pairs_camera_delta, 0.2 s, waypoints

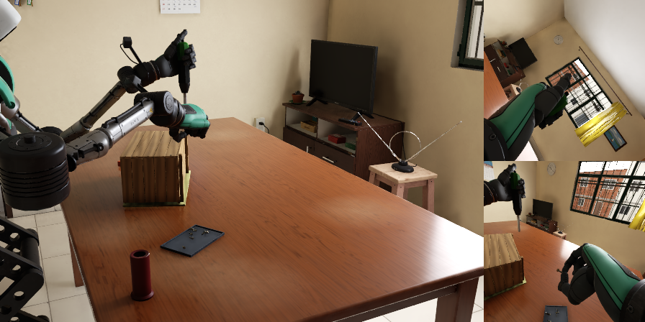R -136 -58 1212, -12 61 78, 72 -49 49, 0, tips 17 39 106, 19 52 108, 7 45 63, -10 43 56, -22 42 51. L -127 -329 1462, 94 -18 -27, -17 43 -88, 0, tips 68 -94 78, 21 -38 83, 5 -29 72, -11 -30 72, -29 -44 76. Base. Camera 582, 0 -95 -30

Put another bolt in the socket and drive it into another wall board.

R: position x=+7 y=-26 z=+6 rotation rx=+6.5 ry=+6.7 rz=+3.7 thumb thumb_x=+1 thumb_y=+4 thumb_z=-3 index index_x=+1 index_y=-4 index_z=-2 middle middle_x=+0 middle_y=+0 middle_z=+1 ring ring_x=+0 ring_y=+0 ring_z=+0 little little_x=+1 little_y=-1 little_z=+1 | L: position x=+7 y=+2 z=-35 rotation rx=+0.5 ry=+3.2 rz=+1.5 thumb thumb_x=-4 thumb_y=-1 thumb_z=+1 index index_x=+0 index_y=+0 index_z=-2 middle middle_x=+0 middle_y=-2 middle_z=-5 ring ring_x=+0 ring_y=+0 ring_z=-3 little little_x=+0 little_y=+0 little_z=-1 | base forward=+0 left=+0 turn_left=+0.0
